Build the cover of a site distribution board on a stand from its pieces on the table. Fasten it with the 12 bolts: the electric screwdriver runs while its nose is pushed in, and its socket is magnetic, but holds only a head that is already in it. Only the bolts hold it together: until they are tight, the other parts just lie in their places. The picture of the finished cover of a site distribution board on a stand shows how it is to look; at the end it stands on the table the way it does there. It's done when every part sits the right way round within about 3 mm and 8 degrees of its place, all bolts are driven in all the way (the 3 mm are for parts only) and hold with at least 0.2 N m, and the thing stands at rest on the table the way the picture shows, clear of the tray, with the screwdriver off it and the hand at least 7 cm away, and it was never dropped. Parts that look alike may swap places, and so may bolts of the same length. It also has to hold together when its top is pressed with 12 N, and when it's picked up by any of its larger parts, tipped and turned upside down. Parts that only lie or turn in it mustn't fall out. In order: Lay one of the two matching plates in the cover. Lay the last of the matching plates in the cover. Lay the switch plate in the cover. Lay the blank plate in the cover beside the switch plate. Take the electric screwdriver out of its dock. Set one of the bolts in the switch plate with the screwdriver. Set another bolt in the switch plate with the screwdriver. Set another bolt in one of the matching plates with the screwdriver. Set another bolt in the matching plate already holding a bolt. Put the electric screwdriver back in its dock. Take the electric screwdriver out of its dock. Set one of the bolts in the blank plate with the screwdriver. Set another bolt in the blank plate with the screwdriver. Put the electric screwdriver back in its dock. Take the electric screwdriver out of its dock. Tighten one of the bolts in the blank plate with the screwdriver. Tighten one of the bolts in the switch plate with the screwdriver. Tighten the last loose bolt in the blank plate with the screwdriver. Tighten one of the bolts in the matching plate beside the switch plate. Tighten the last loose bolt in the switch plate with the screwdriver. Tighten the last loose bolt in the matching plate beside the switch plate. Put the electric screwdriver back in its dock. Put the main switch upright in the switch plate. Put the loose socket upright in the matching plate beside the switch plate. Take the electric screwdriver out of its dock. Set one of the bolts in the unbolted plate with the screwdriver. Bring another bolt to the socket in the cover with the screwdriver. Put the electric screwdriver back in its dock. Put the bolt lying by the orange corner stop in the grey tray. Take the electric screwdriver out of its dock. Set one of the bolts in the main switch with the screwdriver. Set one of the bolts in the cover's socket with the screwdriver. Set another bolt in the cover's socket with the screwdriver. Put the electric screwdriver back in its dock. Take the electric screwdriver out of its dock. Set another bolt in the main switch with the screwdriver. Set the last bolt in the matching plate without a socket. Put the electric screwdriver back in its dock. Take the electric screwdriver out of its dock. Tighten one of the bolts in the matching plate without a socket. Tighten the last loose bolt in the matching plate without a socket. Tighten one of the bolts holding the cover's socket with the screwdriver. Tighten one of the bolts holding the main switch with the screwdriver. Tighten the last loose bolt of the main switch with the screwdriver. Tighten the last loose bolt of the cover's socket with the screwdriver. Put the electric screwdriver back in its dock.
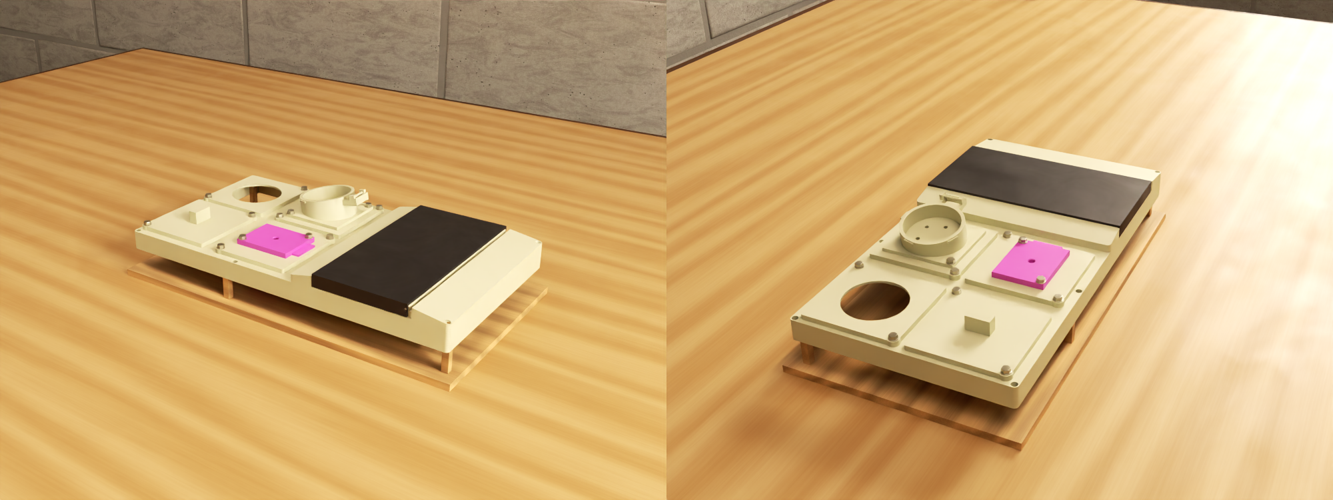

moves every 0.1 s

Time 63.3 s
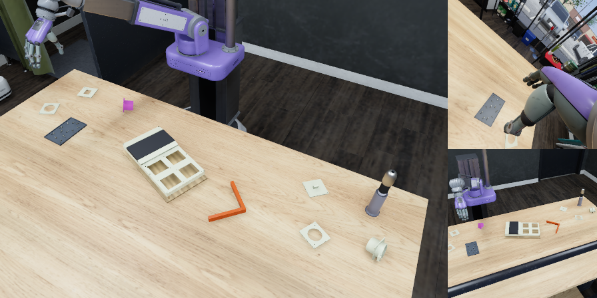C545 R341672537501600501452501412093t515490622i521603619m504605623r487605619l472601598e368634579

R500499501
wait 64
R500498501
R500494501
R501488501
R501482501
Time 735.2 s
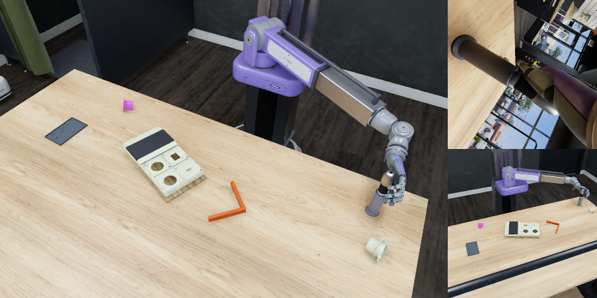C545 R620720423414527457547510412000t564596580i523588610m505592616r487587611l467576596e634698489

R522498512503499501500t501500499
R525498514505500502500
R527497515507500502500
R527496516508500502500
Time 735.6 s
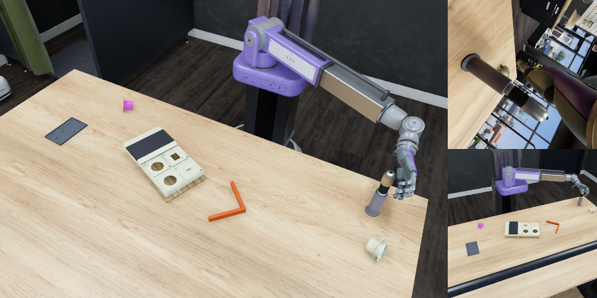C545 R630720429413527458547517414000t565595580i523588610m505592616r487587611l467576596e644696493

R528495516508500502500
R527495515508499503500
R525496514507499502500
R519497511505500501500
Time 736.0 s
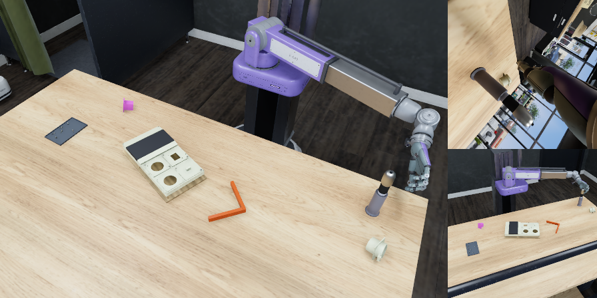C545 R642718435413529460547528417000t565596580i523588610m505592616r487587611l467576596e654692496

R512497507503500501500
R505498503
R501499501501500500500
R499499501
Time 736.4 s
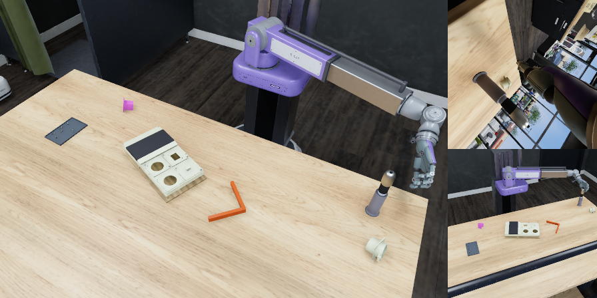C545 R645718437413529461547532418000t565596580i523588610m505592616r487587611l467576596e658690496

hold
hold
Rt504494504i500502502m500501500
Rt511470520i499507507m500503502r500502502l500501501
Rt499439536i499515508m500504504r500508507l501507504
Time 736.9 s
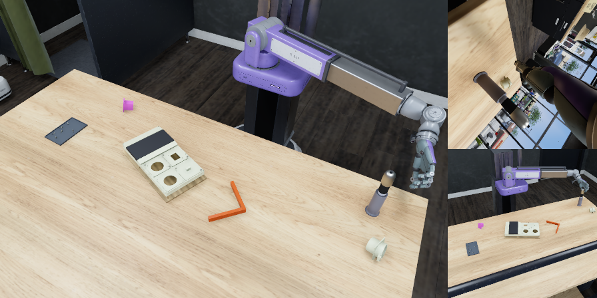C545 R645718437413529461547532418000t570586587i523591613m505594617r487588611l467577596e658690496

Rt467418538i498512506m499509505r500517507l503517504
Rt445427523i499504504m499510505r501517504l504521501
Rt452458508i499498502r501511501l504515499
Rt474479498i500501500m500503501r501502501
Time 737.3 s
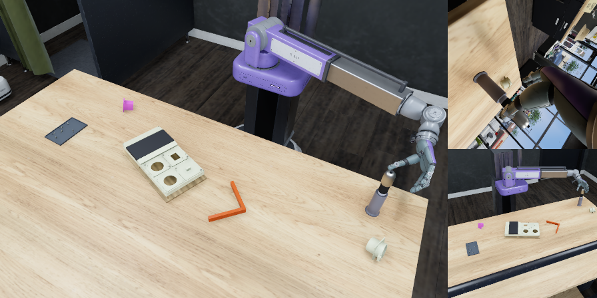C545 R645718437413529461547532418088t525500625i521602620m504605623r487607618l471598600e658690496

Rt491490497
Rt496493497l500502499
hold
Rt499499499
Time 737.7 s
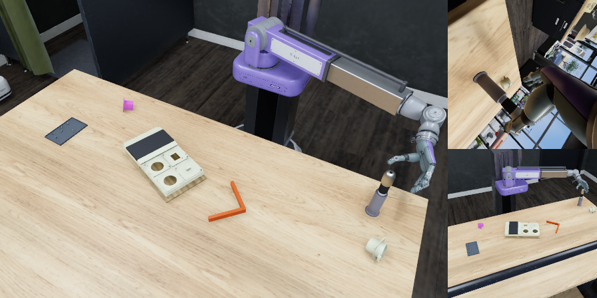C545 R645718437413529461547532418093t515491622i521604619m504605623r488606619l472601599e658690496

hold
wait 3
R498499500
R494499498
R488499496
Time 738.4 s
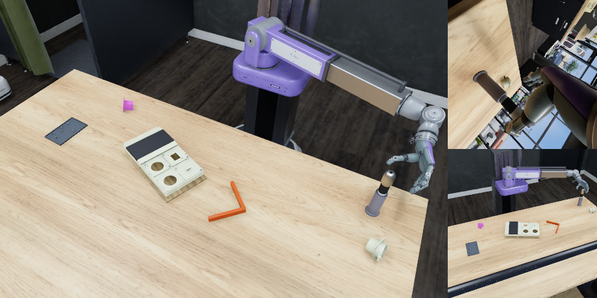C545 R644718436413529461547532418093t515490622i521604619m504605623r488606619l471601598e657690496

R478499491
R471499488
R469500487
R470500488
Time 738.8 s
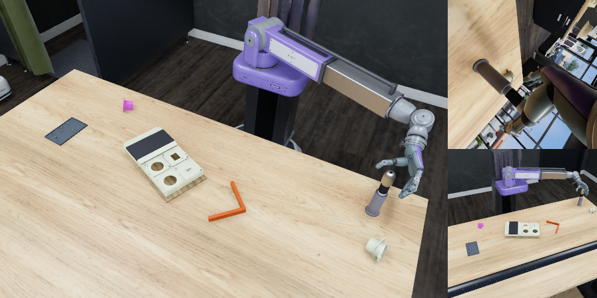C545 R632718431413529461547532418093t515490622i521604619m504605623r488606619l471601598e647690492

R473499488
R476499488
R479499489
R479499490
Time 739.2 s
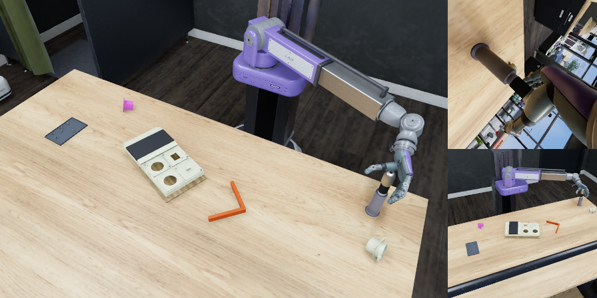C545 R622718426413530461547532418093t515490622i521604619m504605623r488606619l471601598e638691488

R485499493
R490499496
hold
R498498500
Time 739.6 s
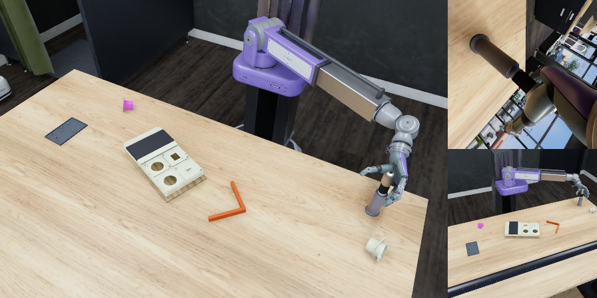C545 R619718424413529461547532418093t515490622i521604619m504605623r488606619l471601598e634691486

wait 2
R500499501
R499499500
R497499498
R496499497
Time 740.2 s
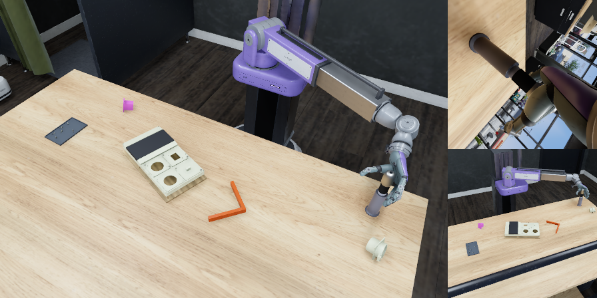C545 R618718424413529461547532418093t515490622i521604619m504605623r488606619l471601598e634690486

R496499497
R496499498
R495499498
hold
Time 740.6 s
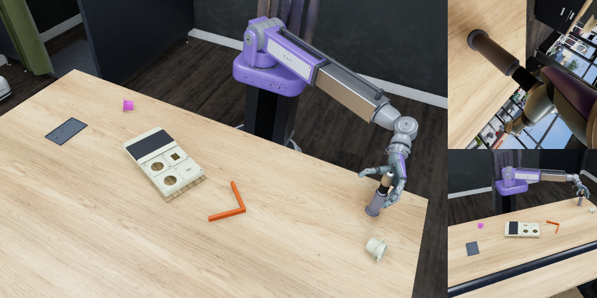C545 R617718423413529461547532418093t515490622i521604619m504605623r488606619l471601598e633690485

hold
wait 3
Rt501502501i500494502m500499500
Rt507518503i501473502m500485502r500492502l500499501
Rt513544499i499441485m501450490r500468502l500486506
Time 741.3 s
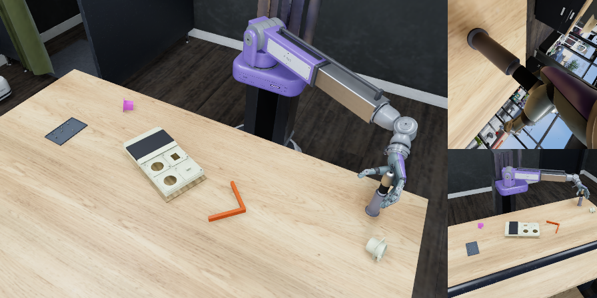C545 R617718422413529461547532418087t517495623i522594622m504601624r488604620l471601599e632691484

Rt516559487i498439461m501435469r502433480l505451502
Rt512549483i499461459m501446453r504434458l509434478
Rt505531483i499486472m501474467r504458450l509448461
Rt502513492m500492484r502486467l505476469
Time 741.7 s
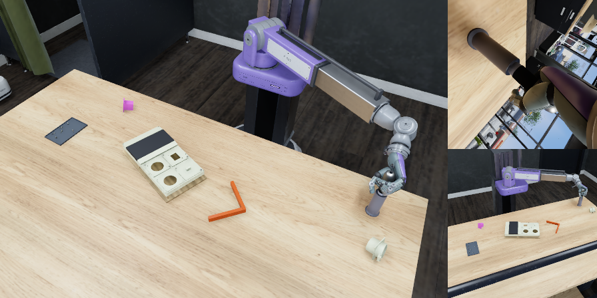C545 R617718422413529461547532418000t535551611i520536587m505531583r491528584l479534583e632691485

Rt500510494i499497492m500497491l501494484
Rt499509494i499497493r500500495l501500494
R499498500t498510494i500497493r500500497l501500496
Rt500507495i500498495r500500497
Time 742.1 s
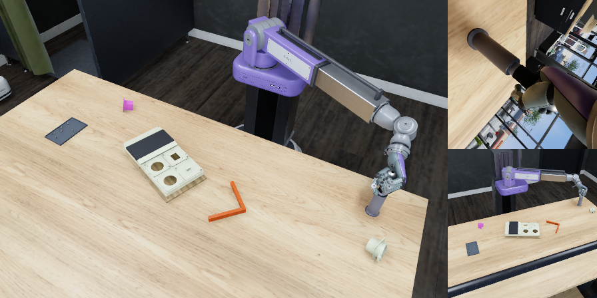C545 R617718422413529461547532418000t536560605i519534581m505529576r492526571l481529567e632690484

R500497500t498507494i500498495m500500498r500500496l501500497
R500496501t498508494i500498494m500500497l502500497
R499496501t497508494i500498494r499500496
R499497501i500498493
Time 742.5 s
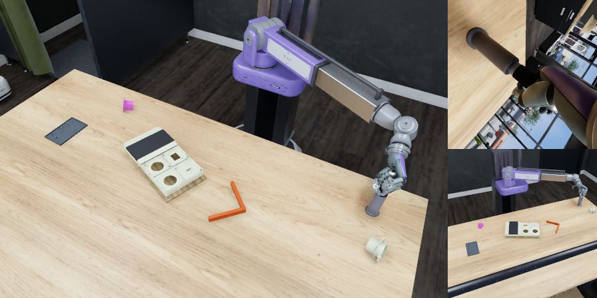C545 R617717422413529461547532418000t535565601i519534579m505529574r492526569l481529565e632690485

R500496501t498506496i500497492l502500498
R500496501i500497491m501500498
R499497501i500497491
Rt498505498i500497490l502500498
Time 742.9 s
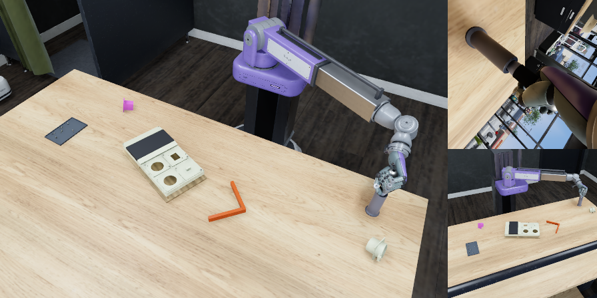C545 R617717422413529461547532418000t535566600i519534578m506529574r492526569l481529565e633689485

Rr499500496
Ri500496489m500500498
Rl503500498
R500498501i500496488
R500497500t498505498i500496487
R500495500
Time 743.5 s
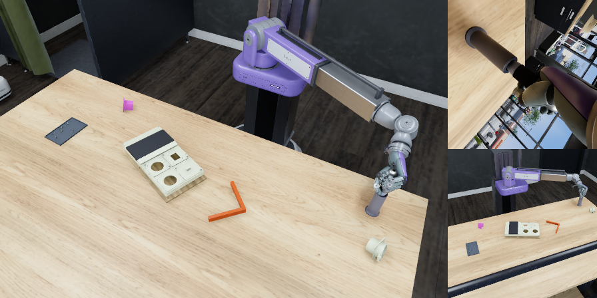C545 R617716422413529461547532418000t535566602i519533577m506529574r492526568l481528564e633689484

R499491501i500496486m499500498l503501498
R499486501
R499480501i501496485
R500474500
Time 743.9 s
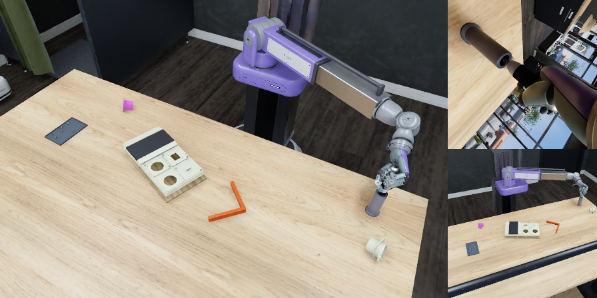C545 R617712422413529461547532418000t535565602i519533576m505529574r492526568l481528564e632685484

R500468500t497505496i501496484m500500499
R499465501l503501498
R499462502
R500463502i500496483
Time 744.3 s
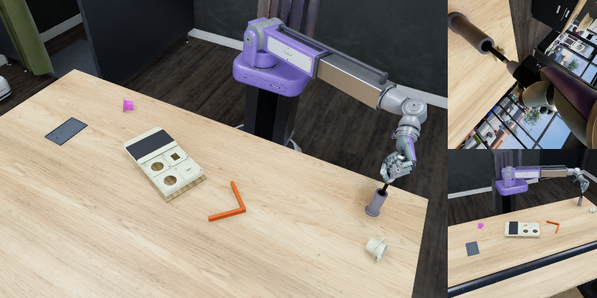C545 R617697422413529461547532418000t534566601i519532576m505529574r492526568l481528564e632673484

R500468501m501500499
R499474501i500496482
R499481501r500501497l504502498
R499487500
